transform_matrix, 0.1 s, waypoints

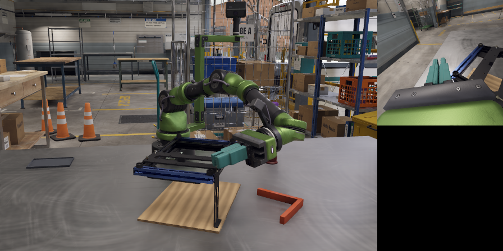R 467 -415 183, -39 -90 -19, -92 40 0, 6. Camera 859 -1052 431, -58 78 -22, 80 60 0
matrix: -0.075 -0.919 -0.388 0.467 -0.175 0.395 -0.902 -0.415 0.982 0.001 -0.191 0.183; gripper: 0.006

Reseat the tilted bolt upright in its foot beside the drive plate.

matrix: -0.079 -0.920 -0.383 0.468 -0.182 0.392 -0.902 -0.416 0.980 -0.002 -0.198 0.181; gripper: 0.000
